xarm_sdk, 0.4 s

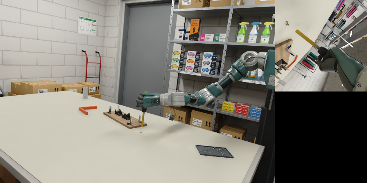R 568 -604 164, -17 -98 -9, 98 -16 -12, 0, tips 35 64 103, 20 38 67, 6 37 67, -9 33 63, -22 32 60. Base. Camera 1483 64 420, -79 -58 -18, -60 79 9
arm.set_servo_cartesian([567.6, -604.3, 164.1, -126.2, 81.2, 134.3])
arm.set_gripper_position(0)
arm.move_thumb(34.9, 64.1, 102.6)
arm.move_index(20.0, 38.0, 67.4)
arm.move_middle(5.5, 36.5, 67.5)
arm.move_ring(-9.3, 32.8, 62.7)
arm.move_little(-22.0, 31.5, 59.8)
base.move(0.0, 0.0, 0.0)

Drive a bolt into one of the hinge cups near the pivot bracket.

arm.set_servo_cartesian([548.7, -543.8, 166.8, -125.1, 81.2, 136.8])
arm.move_thumb(34.4, 65.4, 101.7)
arm.move_index(20.5, 46.9, 56.3)
arm.move_middle(5.5, 44.0, 60.0)
arm.move_ring(-10.4, 43.0, 52.9)
arm.move_little(-21.9, 40.4, 48.6)
